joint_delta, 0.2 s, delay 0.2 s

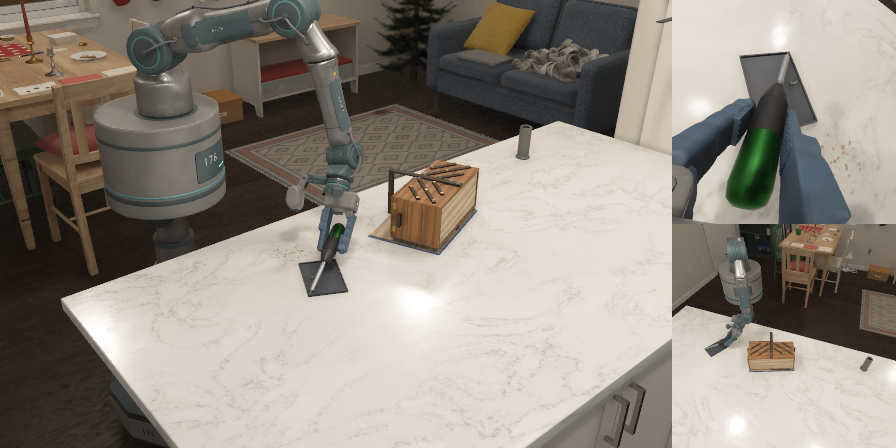R joints -1 68 98 -76 44 -20, 558 -154 805, 2 -68 -74, -100 -3 0, 36. Torso joints 305. Base. Camera 1124 -1556 1674, -31 83 -47, 94 35 -1

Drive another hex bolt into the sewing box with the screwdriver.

R493486510516496491464 B500500500
